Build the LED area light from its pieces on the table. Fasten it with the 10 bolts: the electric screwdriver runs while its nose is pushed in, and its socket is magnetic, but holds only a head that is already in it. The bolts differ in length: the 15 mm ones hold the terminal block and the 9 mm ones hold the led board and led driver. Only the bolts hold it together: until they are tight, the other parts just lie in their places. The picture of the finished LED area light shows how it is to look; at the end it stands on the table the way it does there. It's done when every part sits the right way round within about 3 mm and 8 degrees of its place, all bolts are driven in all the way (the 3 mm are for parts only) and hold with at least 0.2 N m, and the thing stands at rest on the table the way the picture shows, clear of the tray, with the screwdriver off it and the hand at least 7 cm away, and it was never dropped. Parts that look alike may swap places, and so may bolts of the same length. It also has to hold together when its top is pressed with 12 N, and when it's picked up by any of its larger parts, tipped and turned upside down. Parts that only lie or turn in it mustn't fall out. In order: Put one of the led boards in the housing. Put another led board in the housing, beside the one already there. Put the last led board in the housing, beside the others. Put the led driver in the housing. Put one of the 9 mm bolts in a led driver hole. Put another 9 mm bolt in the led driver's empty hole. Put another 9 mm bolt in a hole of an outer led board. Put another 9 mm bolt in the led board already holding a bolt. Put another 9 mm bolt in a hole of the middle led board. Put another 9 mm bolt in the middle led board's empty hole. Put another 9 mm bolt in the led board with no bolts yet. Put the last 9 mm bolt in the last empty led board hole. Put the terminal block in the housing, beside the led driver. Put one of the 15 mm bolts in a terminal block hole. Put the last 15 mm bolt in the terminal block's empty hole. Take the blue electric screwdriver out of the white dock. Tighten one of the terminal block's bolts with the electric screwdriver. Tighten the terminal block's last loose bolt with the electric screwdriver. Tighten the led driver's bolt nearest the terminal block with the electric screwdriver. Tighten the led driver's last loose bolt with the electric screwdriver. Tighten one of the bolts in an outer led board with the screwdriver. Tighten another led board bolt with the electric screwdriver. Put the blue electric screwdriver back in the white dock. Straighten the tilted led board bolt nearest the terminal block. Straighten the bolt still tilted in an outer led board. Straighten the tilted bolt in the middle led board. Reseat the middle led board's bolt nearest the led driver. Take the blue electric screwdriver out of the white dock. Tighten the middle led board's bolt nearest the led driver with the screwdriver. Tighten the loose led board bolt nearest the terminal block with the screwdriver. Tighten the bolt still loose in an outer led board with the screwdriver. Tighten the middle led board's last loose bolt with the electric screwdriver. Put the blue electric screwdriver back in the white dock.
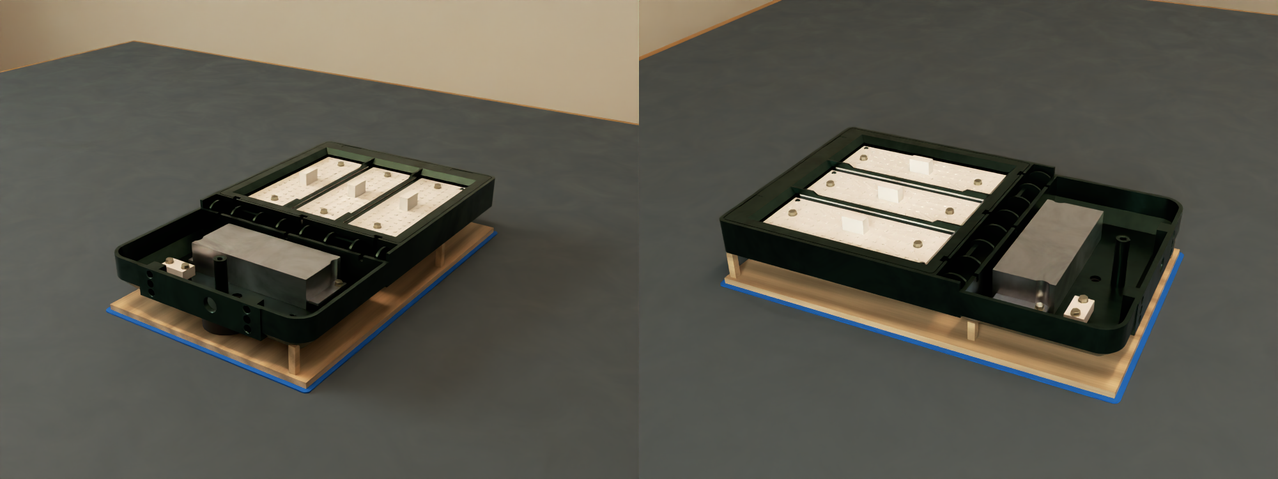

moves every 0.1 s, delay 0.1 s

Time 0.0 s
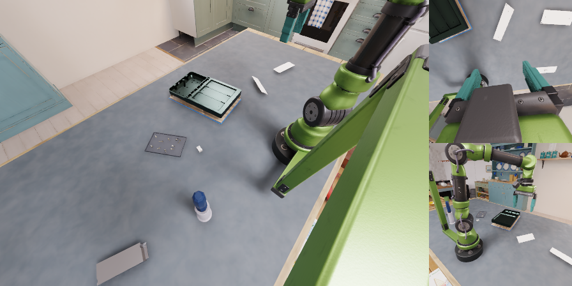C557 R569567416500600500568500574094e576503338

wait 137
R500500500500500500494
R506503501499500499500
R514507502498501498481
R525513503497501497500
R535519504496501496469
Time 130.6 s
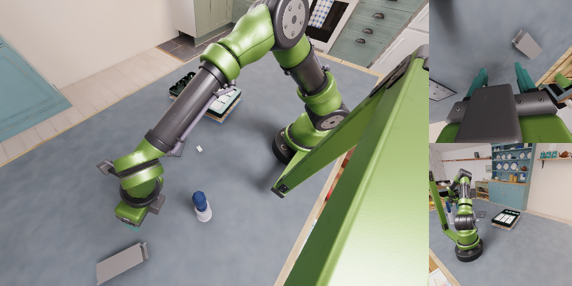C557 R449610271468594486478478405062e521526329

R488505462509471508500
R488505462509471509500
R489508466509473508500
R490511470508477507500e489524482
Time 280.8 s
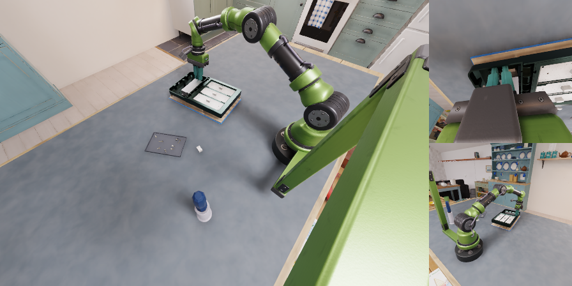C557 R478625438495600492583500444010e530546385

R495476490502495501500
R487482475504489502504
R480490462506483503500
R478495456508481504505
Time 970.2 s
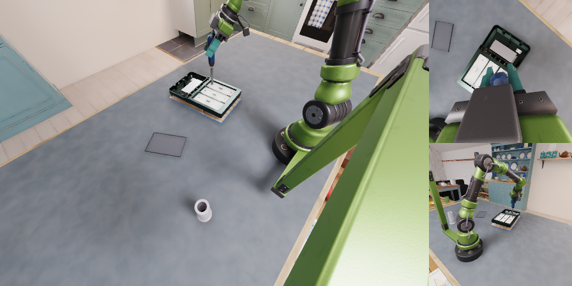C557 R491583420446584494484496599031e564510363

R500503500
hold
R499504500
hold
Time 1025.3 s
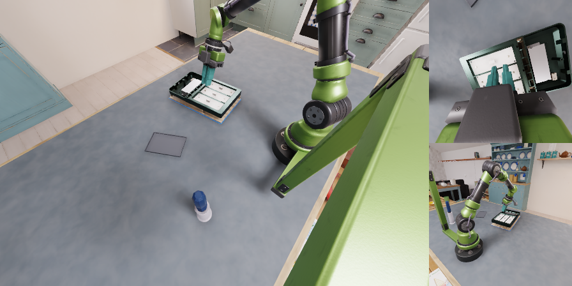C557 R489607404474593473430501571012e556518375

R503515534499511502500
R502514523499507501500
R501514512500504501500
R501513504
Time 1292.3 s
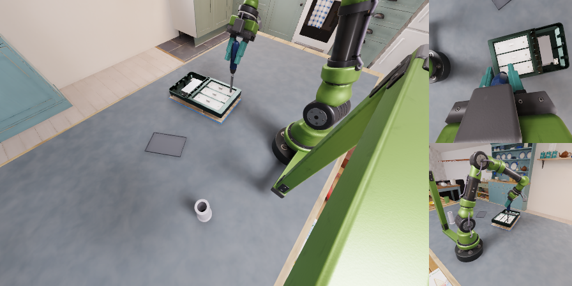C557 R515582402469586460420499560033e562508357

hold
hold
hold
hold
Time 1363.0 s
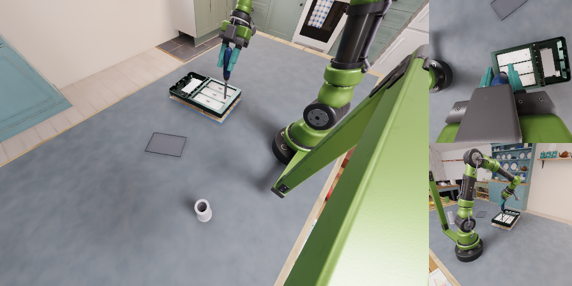C557 R508582391469587461420499560033e564506351

hold
hold
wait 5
R500503500
hold
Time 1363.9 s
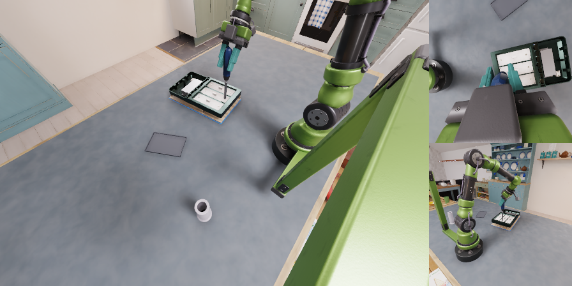C557 R507583391469587460420499560033e564506352

R500503500
R500503500
hold
hold
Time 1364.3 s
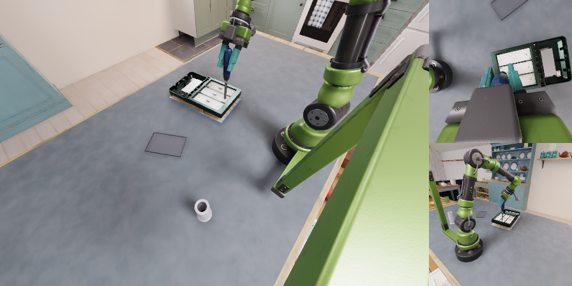C557 R507583391469587461420499560033e563506352

R500503500
hold
R501503500
R501503500
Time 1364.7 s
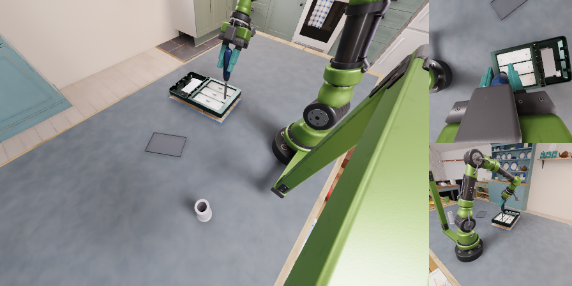C557 R507583391469587461420499560033e563506352

hold
hold
hold
hold
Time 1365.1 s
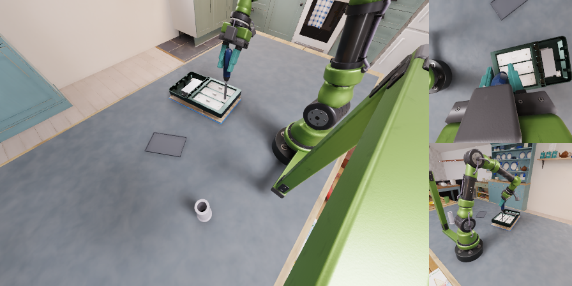C557 R508583391469587461420499560033e564506352

hold
hold
hold
hold
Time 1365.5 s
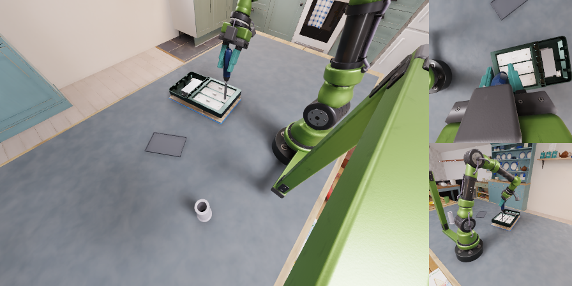C557 R508584391469587461420499560033e564506352

hold
hold
hold
hold
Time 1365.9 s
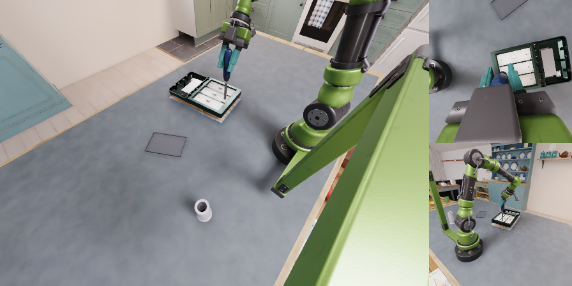C557 R508584391469587461420499560033e564506352

hold
hold
hold
hold
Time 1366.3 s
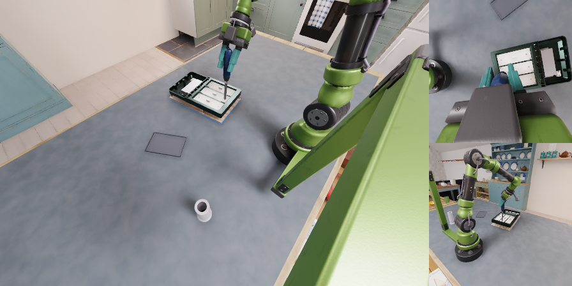C557 R508584391469587461420499560033e564506352

hold
hold
R500503500
hold
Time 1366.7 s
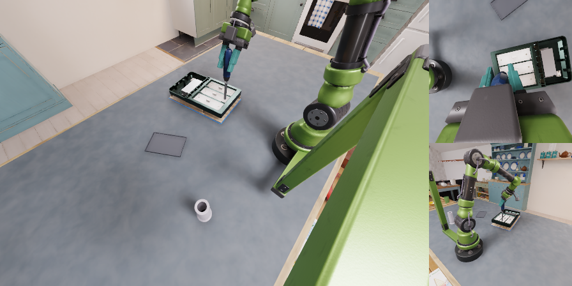C557 R508584391469587461420499560033e564506352

hold
hold
R501503501
hold
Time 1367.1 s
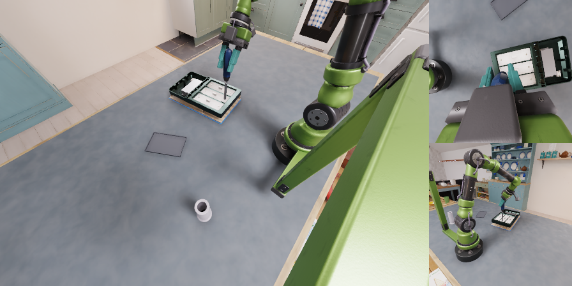C557 R508584391469587461420499560033e563506352

R500503501
hold
R500503500
R500503500
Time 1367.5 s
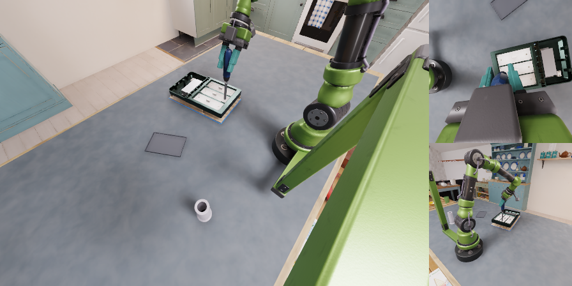C557 R508584391469586460420499560033e563506352

hold
R500503500
hold
R501503499
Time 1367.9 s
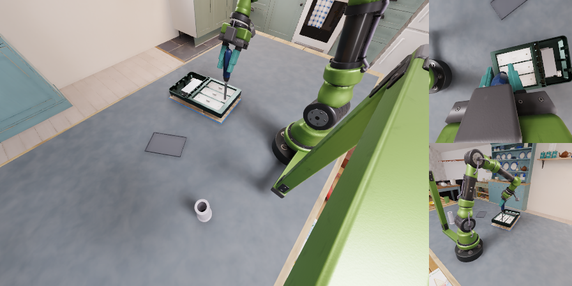C557 R508584391469587460420499560033e563506352

hold
R500503499
hold
R500503500
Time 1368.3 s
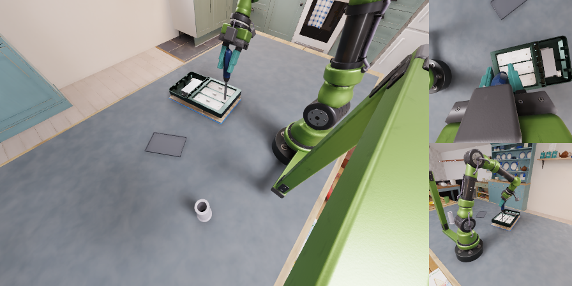C557 R508584391469587461420499560033e563506352

R500503500
hold
hold
R501504500
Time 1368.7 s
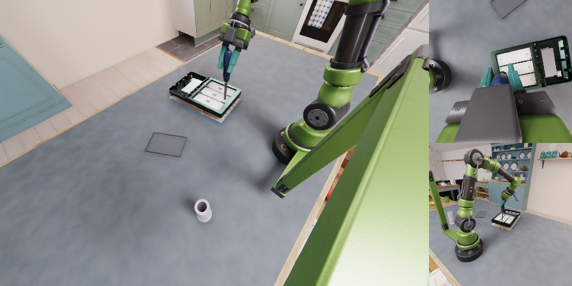C557 R508584391469587461420499560033e563506352

hold
hold
R500503500
hold
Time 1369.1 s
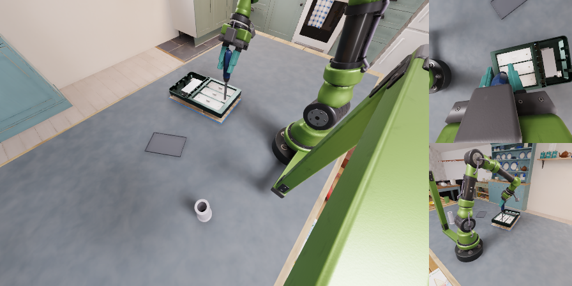C557 R508585391469587461420499560033e563506352

hold
R501504500
hold
hold
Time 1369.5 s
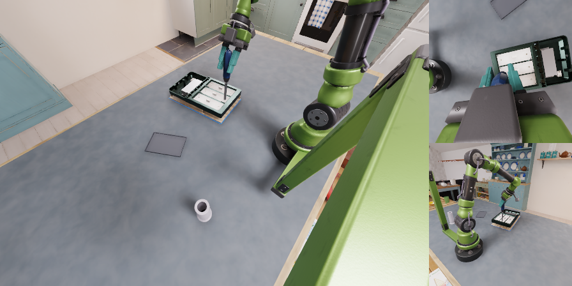C557 R508585391469587461420499560033e563506352

hold
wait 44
R500502500
R500497500
R499493501
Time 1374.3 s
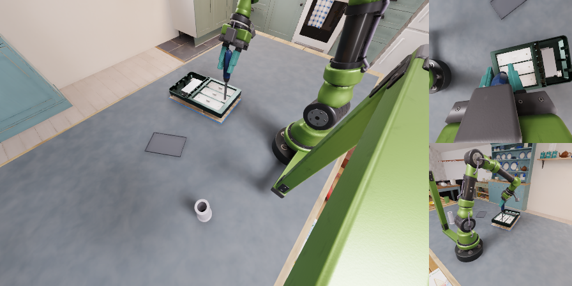C557 R508585391469587461420499560033e563506352

R500490502
R500486507
R501487516
R502489524
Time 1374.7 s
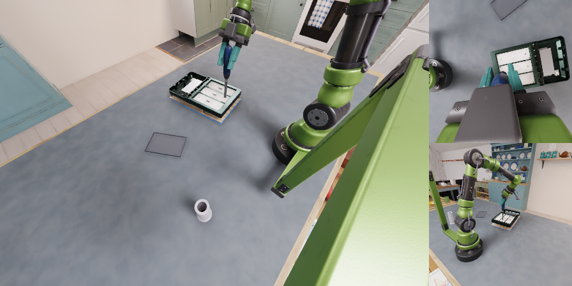C557 R508581392470587461420499560033e564506352

R503489528
R503491527
R503494521
R502496514e493504507
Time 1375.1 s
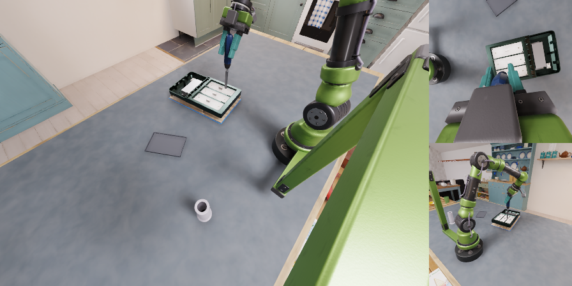C557 R509576403470587461420499560033e561508358

R501497507
hold
hold
hold
hold
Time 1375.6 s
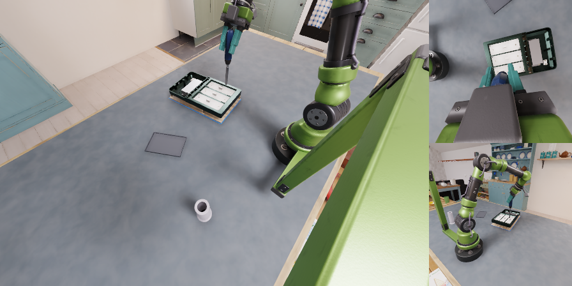C557 R509575407469587461420499560033e559510360

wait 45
R500499499
R499495493501498500500
R497490485501496499500
R492489471501493499500
R489491458502491499500
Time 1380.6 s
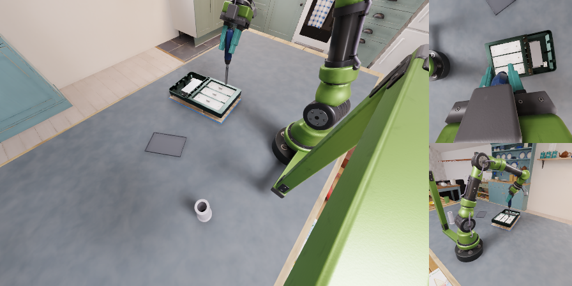C557 R509573404471587461418499557033e560509358

R487491451503489499500
R487490449502488499500
R488491450501488500500
R489493451501488500500
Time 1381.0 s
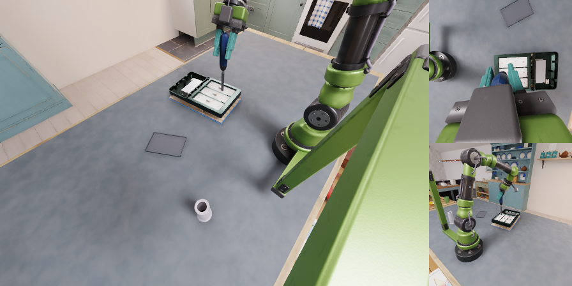C557 R503570384478589460410498544033e564505348

R489494450501487499500
R489493449501487499500
R491491448501487499500
R493491449501487500500
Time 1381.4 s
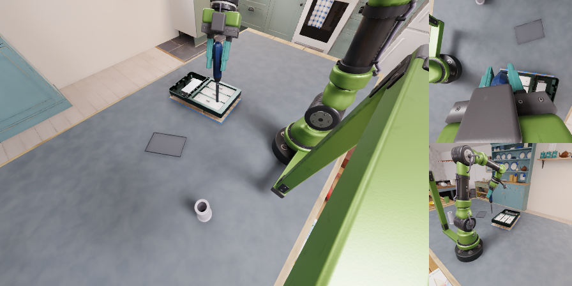C557 R498567363487590458404498526033e568503341

R494492450500486500500
R494492451500486499500
R494493451500486499500
R495494451499486500500
